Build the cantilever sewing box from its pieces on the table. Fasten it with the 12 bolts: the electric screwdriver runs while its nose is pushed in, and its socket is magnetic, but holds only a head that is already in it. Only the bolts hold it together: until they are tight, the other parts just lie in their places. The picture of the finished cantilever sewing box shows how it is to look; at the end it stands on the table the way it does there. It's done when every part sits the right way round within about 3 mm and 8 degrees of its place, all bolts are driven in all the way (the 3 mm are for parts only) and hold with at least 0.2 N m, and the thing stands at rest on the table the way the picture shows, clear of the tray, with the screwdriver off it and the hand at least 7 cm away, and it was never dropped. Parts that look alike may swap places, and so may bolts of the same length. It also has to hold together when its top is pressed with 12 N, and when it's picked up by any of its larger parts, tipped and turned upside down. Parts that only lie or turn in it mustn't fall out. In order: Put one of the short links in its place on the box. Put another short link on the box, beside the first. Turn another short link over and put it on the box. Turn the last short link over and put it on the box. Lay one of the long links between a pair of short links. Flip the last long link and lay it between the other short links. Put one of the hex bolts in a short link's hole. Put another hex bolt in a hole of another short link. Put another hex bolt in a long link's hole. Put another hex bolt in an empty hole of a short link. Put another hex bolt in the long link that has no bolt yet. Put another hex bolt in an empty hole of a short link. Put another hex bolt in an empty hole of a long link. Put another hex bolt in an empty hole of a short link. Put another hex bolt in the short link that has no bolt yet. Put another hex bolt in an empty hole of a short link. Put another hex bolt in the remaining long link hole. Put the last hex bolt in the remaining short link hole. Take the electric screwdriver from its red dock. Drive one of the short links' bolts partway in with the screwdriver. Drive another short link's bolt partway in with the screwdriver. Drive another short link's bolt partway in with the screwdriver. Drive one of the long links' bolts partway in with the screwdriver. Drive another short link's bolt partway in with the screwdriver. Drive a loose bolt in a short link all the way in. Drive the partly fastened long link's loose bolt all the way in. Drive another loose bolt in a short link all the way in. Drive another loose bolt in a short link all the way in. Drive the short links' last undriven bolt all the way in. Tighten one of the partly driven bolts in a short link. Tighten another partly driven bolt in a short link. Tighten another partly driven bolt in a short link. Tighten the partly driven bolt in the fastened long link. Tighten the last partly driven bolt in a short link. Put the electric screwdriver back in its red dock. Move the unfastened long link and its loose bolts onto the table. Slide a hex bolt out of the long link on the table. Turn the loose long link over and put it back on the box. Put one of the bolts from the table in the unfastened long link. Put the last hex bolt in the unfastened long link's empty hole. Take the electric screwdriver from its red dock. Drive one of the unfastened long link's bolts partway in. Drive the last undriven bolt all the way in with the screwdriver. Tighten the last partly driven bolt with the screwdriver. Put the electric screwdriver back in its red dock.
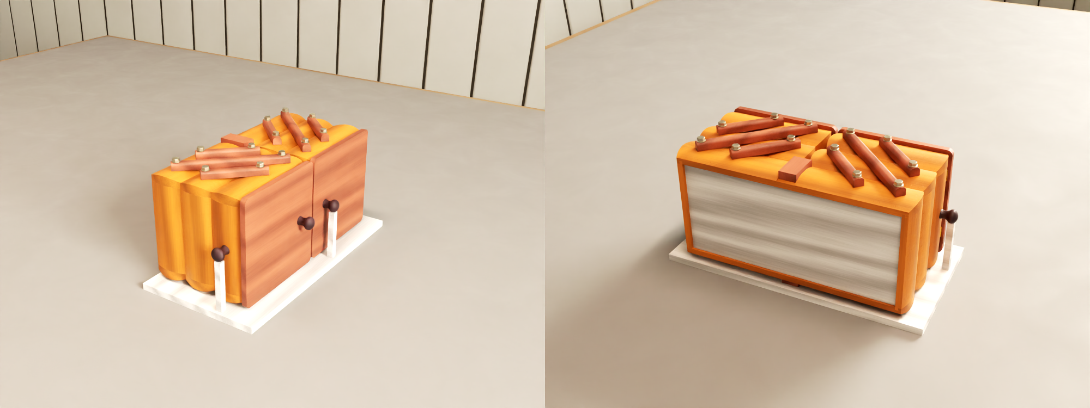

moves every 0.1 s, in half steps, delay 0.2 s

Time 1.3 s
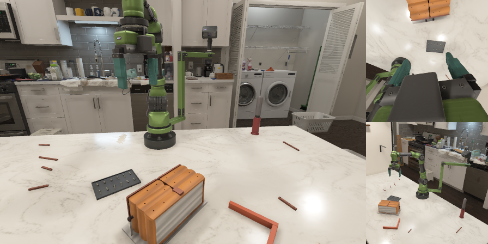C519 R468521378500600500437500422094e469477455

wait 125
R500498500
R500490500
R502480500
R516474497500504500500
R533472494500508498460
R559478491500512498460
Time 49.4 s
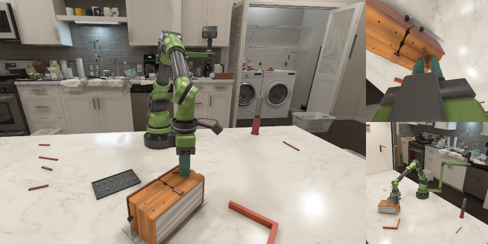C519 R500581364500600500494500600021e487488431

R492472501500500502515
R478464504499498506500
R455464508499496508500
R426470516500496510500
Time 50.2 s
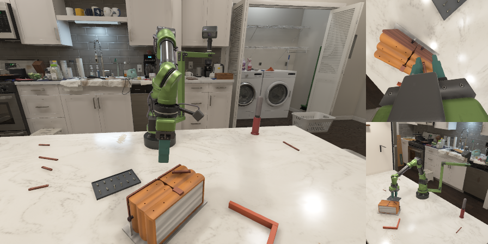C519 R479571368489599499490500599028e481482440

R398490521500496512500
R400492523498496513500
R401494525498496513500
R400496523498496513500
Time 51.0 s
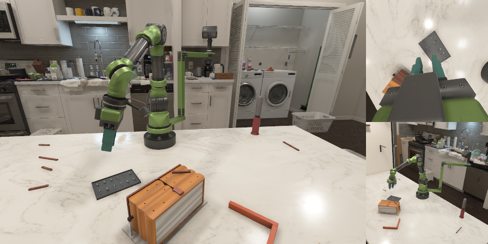C519 R435567377472596495483500599028e471479447

R429498511498498511500
R449500508500496510500
R470500504499496508500
hold
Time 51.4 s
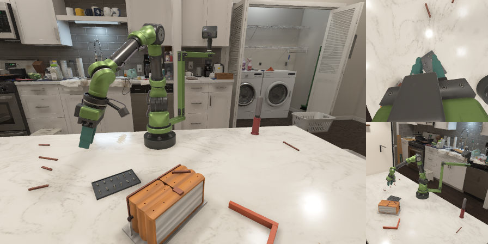C519 R420567380465593493481500598028e469479447

R498500500
hold
hold
hold
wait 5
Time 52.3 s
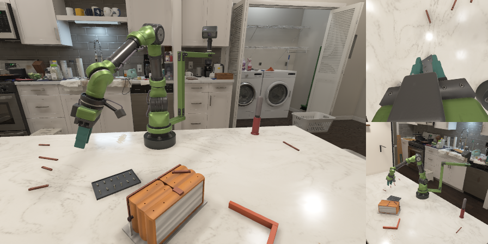C519 R418567380463593493480500598028e469479447

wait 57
R500492502
R500482502
R492472499501500496500
R482466499502496491500
R459476497504494487500
R430494495503490483500
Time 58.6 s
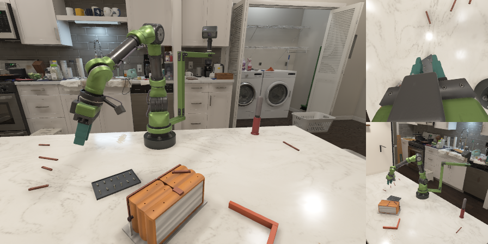C519 R418563380464593493480500598028e469478448

R413514494504490479500
R410528496505490481500e465536419
R414542498505490483500e464546413
R420552499505490485500e458556414
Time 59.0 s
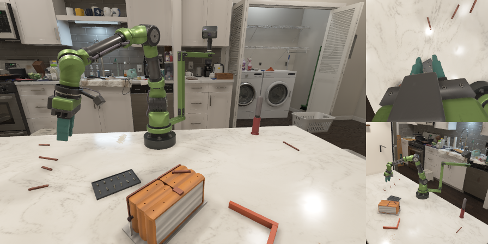C519 R402562379479598494473500596028e462483435

R426564497506490487500e454564419
R436572496504492487500e458576418
R446580496504494489500e468590416
R457586496502494491500e477600419
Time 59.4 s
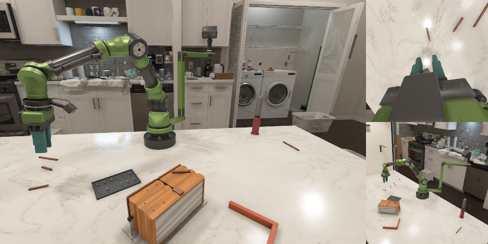C519 R386573378490599497467499595028e455493421

R469586498502494491500e484598434
R482578499e489584451
R490562500502498498500e496562468
R496544501500498498500
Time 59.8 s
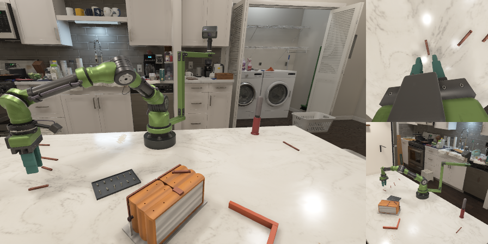C519 R376593378499600500463500593028e448518402

R500526502e498522490
R500512502500500500500
hold
hold
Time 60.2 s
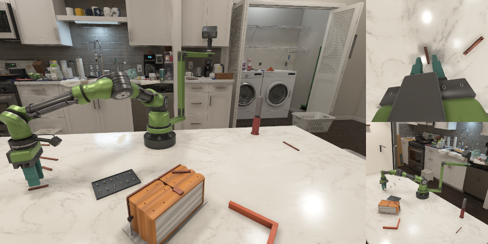C519 R375601378500600500462500592028e447524400

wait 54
R500500500500500500492
R500510500
R500520500e501518492
R502522500
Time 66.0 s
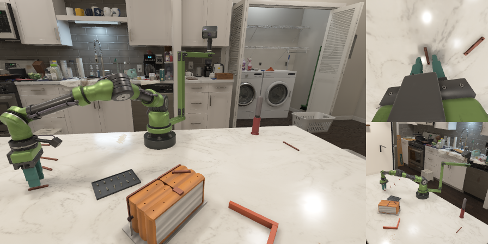C519 R375602378500600500462500592028e448524399

R502518498e504520491
R502514498
R500508500e503518493
hold
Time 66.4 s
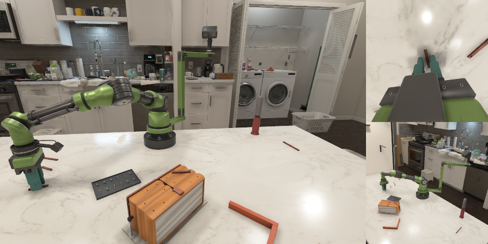C519 R376606378500600500462500592020e448528398

hold
hold
R500500500500500500480
hold
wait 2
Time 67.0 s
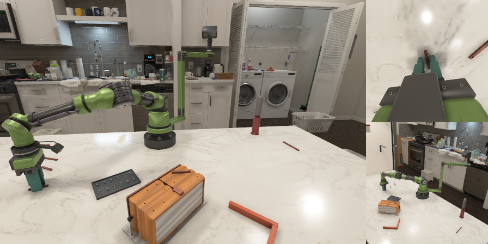C519 R376607378500600500462500592020e449530397

hold
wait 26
R498498500
R498492500
R500484498e506504497
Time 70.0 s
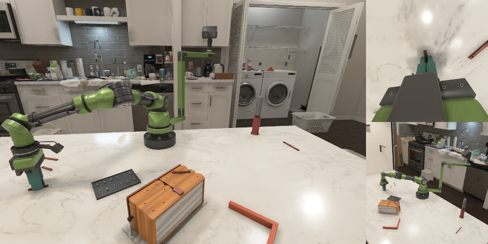C519 R376607378500600500462500592006e449530397

R503470495500502500500e511504496
R512456488500504500500
R527442469500506500500
R544438453502506500500
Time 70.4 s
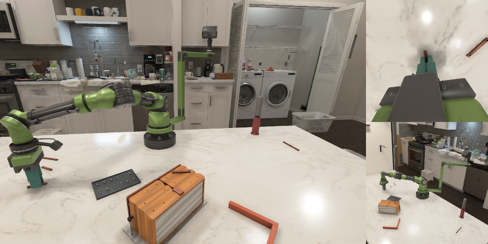C519 R376603377500600500463500593006e450530397

R560444442502506500500e544484498
R570452438500508500500
R579460443500508500500
R585464445500506498500
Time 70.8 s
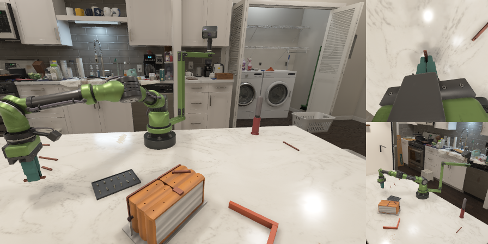C519 R385591368500600500467500594006e457526397

R588470447500506498500
R589474451500506500500
R592478457500506500500
R597480462500506500500
